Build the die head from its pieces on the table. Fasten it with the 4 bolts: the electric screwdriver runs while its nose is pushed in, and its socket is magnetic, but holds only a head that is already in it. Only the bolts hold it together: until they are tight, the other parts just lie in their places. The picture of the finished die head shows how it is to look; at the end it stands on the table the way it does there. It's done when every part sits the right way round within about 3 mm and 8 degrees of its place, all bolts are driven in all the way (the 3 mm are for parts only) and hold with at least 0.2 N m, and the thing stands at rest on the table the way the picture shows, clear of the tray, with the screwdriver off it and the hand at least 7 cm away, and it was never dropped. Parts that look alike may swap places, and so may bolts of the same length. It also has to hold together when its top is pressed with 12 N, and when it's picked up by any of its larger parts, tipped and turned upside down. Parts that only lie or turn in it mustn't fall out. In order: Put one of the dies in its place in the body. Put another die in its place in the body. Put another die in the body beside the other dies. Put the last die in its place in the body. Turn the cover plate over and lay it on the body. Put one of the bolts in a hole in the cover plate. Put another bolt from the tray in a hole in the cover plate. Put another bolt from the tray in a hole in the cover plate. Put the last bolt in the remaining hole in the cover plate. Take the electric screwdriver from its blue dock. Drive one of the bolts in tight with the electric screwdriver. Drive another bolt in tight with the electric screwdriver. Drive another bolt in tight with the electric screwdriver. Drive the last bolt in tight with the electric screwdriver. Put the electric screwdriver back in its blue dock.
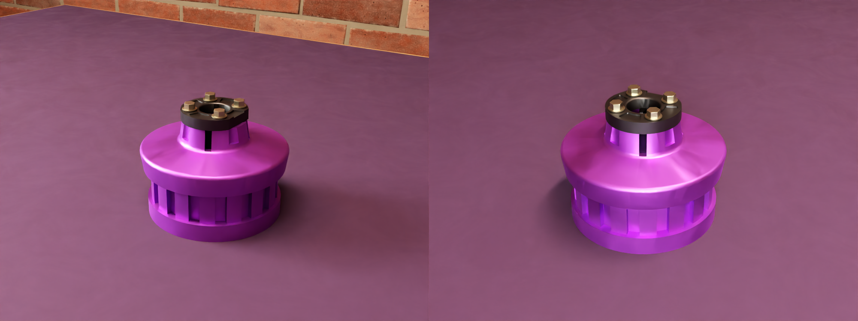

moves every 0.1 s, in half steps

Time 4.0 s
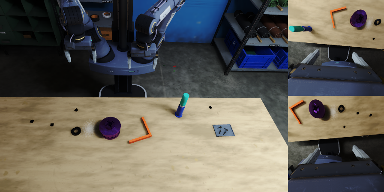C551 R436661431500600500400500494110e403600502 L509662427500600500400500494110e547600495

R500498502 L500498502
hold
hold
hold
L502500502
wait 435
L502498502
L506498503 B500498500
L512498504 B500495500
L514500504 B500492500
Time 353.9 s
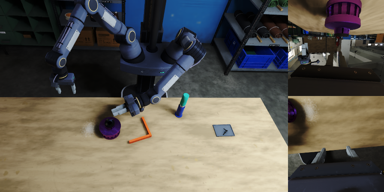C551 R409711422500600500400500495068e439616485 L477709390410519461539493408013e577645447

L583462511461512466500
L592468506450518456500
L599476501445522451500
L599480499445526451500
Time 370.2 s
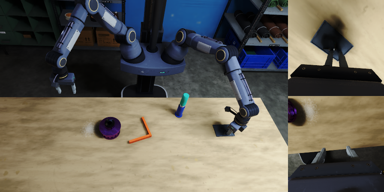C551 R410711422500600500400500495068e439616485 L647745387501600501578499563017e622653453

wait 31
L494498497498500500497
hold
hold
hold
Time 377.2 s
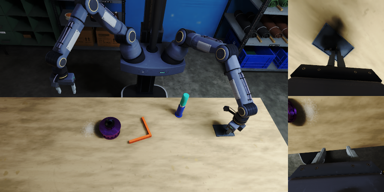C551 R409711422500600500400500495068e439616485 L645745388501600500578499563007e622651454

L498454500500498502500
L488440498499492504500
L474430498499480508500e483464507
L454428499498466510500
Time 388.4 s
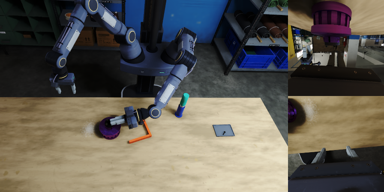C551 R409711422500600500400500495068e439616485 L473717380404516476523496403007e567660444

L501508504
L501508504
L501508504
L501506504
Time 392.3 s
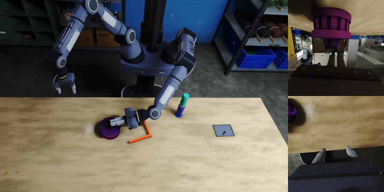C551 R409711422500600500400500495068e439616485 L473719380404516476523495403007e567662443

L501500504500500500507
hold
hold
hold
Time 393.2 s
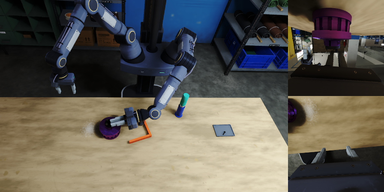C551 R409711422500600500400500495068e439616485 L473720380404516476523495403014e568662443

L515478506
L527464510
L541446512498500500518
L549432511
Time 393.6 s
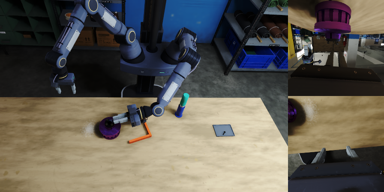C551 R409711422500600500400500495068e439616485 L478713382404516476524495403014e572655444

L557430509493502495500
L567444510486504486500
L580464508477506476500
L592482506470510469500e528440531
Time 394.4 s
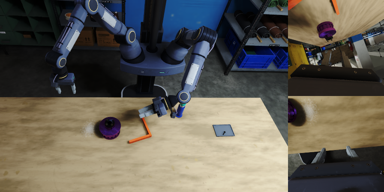C551 R409711422500600500400500495068e439616485 L513701384411540477503456410032e587630455

L610504509464526460500
L612506507464528460500e513472522
L616510506466530460500
L616510508468530461500
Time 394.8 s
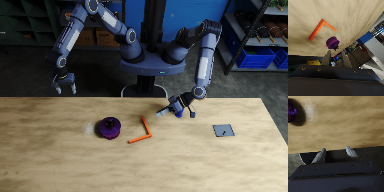C551 R409711422500600500400500495068e439616485 L535703385421558481473438426032e591624460

L620510506468532461500
L618506508471534461500
L620506506473538462500
L616504506475540462500
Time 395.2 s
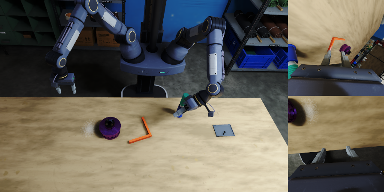C551 R409711422500600500400500495068e439616485 L560704386435574484440437450032e596621464

L615504505477540464500
L614502507479542464500
L618502508481544465500
L616502510483544465500e510506498
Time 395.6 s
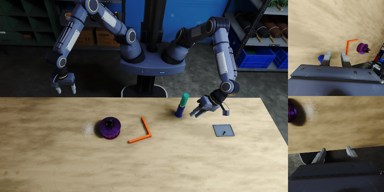C551 R409711422500600500400500495068e439616485 L584705387452587489415450481032e601621465

L610502511485544465500
L610502511487546466500
L612500509491548466500
L616500508493550467500
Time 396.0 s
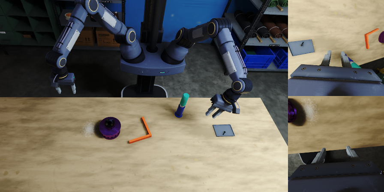C551 R409711422500600500400500495068e439616485 L606706389471595493405472515032e604623464

L616502506495550469500
L619504504499550469500
L609510504500546472500
L594522504502540476500
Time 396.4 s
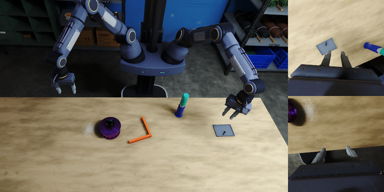C551 R409711422500600500400500495068e439616485 L630707390490599499413492548032e609628461

L574538503501530480500
L548562501502520486500
L524578500501512492500
L508588499
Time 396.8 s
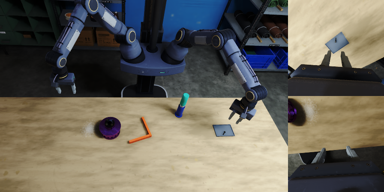C551 R409711422500600500400500495068e439616485 L641718390500600501421499562032e612635458

L500586500
L499576504
L501558504e498528484
L501540504
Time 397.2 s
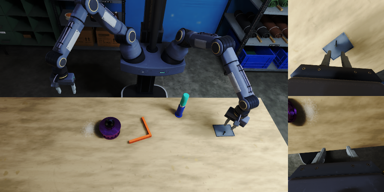C551 R409711422500600500400500495068e439616485 L641734390500600501422500562032e612641454

L502522502
hold
hold
hold
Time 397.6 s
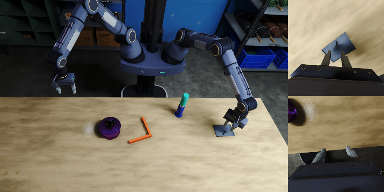C551 R409711422500600500400500495068e439616485 L641737390500600501422500562032e612643453

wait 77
L500500502500500500482
L500504502
L500510502
L500516502
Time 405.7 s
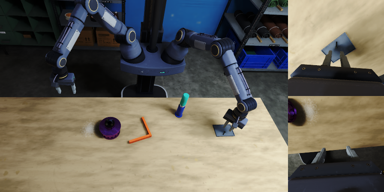C551 R409711422500600500400500495068e439616485 L641738390500600501422500562019e612643453

L500522502
L500524500
L500522500
L500516500
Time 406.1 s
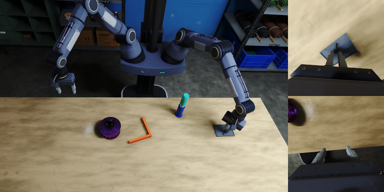C551 R409711422500600500400500495068e439616485 L641743390500600501422500562014e613646452

L500512502
L500506502
L500504502
hold
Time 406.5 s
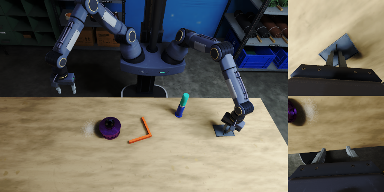C551 R409711422500600500400500495068e439616485 L641745390500600501422500562014e613647451

hold
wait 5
L500498502500502500486
hold
hold
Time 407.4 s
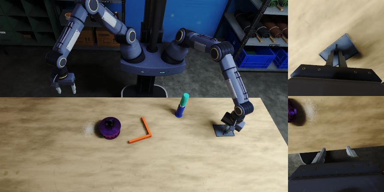C551 R409711422500600500400500495068e439616485 L641745390500600501422500563011e613647451

hold
L502500502
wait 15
L500496502
L500486502
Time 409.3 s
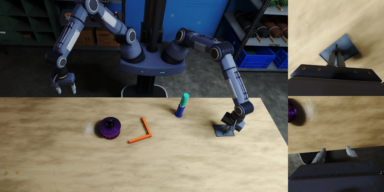C551 R409711422500600500400500495068e439616485 L641745390500600501422500563007e613647451

L498472500498498500500
L496450497
L488434498499494504500
L474424500499488508500
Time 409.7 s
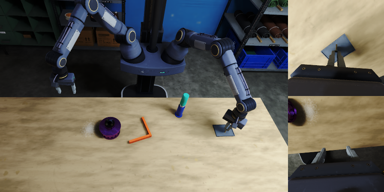C551 R409711422500600500400500495068e439616485 L640736389500600500421500561007e612642453

L453424501496478512500
L431428504496470516500
L417430503495462519500
L407432502496458524500
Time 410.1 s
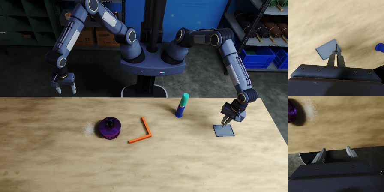C551 R409711422500600500400500495068e439616485 L627722389490599496411493544007e608631459

L403432501498456526500
L407434502500456526500e474458526
L408436504502456527500
L406436504502456529500
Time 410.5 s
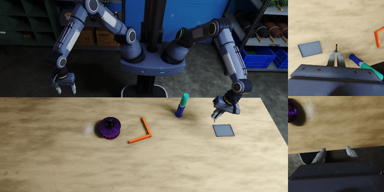C551 R409711422500600500400500495068e439616485 L608708389475596489404476514007e603621465

L404442506504458529500
L400450507507456531500
L396464506509454534500
L392474506511454536500
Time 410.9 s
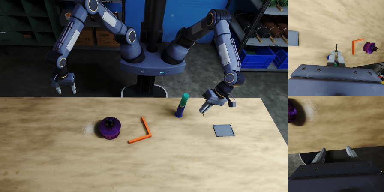C551 R409711422500600500400500495068e439616485 L587698390459590483412456483007e600614471

L392484506513454536500
L390490506516454539500e479492507
L390494504518456541500
L387494501520458541500
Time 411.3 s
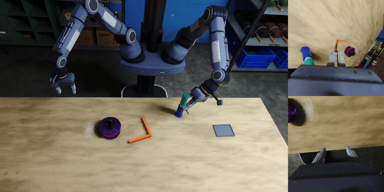C551 R409711422500600500400500495068e439616485 L564696391443579476437439452007e596612474

L385492501522458542500
L386490503524460542500
L390490504526464544500
L392496504528466545500
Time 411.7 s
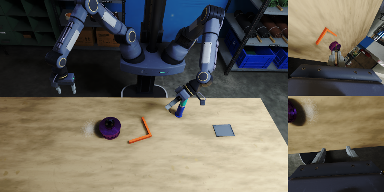C551 R409711422500600500400500495068e439616485 L541694391429564470473436428007e593613472

L394504502528468545500e484522473
L395508498530470545500
L393512498531472547500
L395514496531474547500
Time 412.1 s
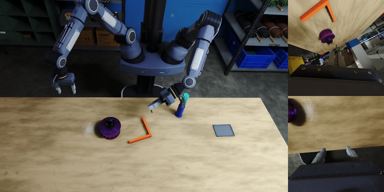C551 R409711422500600500400500495068e439616485 L518696390419547465509451413007e589618466

L395516500534478546500
L392516502534480546500e473558449
L396516502532484545500
L403524501528486541500
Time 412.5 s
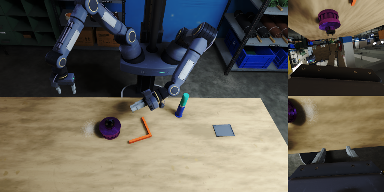C551 R409711422500600500400500495068e439616485 L496700390412528462533480408007e585629456

L413530497523490534500
L422534494517494523500
L435538490510498514500
L451538489
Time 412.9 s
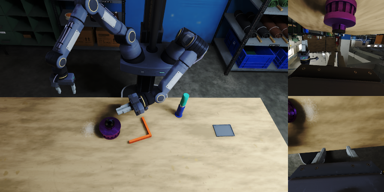C551 R409711422500600500400500495068e439616485 L479707389410518461539500408007e577643448

L467536489
L477530492
L486522496
L492512499
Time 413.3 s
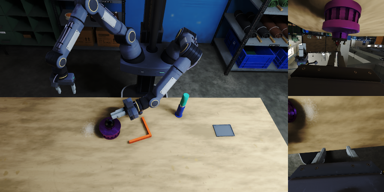C551 R409711422500600500400500495068e439616485 L473714387409517461539500408007e571650446

L496504499
hold
hold
L502500502
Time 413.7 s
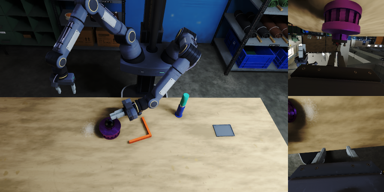C551 R409711422500600500400500495068e439616485 L473715386410517461539500408007e571651446

hold
hold
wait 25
L504498503498500502500
L504498501
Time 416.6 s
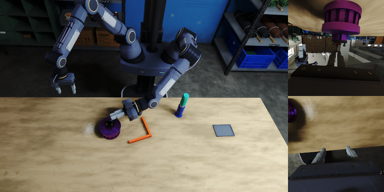C551 R409711422500600500400500495068e439616485 L473715386409517461539499408007e571652446

L506500501496500501500
L504500501e494500501
L504504503
L502502502498500500500
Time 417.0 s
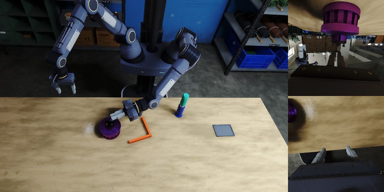C551 R409711422500600500400500495068e439616485 L473716386409516461539498408007e570652446

L504504503
L504504503
L502506502
L502506502
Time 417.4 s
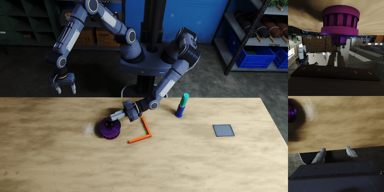C551 R409711422500600500400500495068e439616485 L473717386409516461539497408007e570653445

L504506503
L504506503
L502508502
L502508502
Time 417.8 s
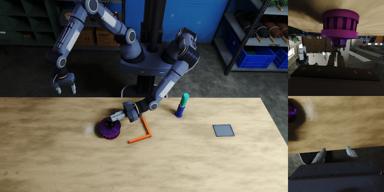C551 R409711422500600500400500495068e439616485 L473719386409516461539497408007e570654445

hold
L502500502
hold
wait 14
L502498502500500500514
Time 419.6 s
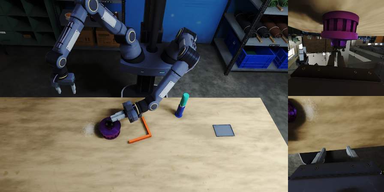C551 R409711422500600500400500495068e439616485 L473720386409516461539497408007e570655445

L502498502500500500506
hold
hold
R502490502500500500494 L504494503
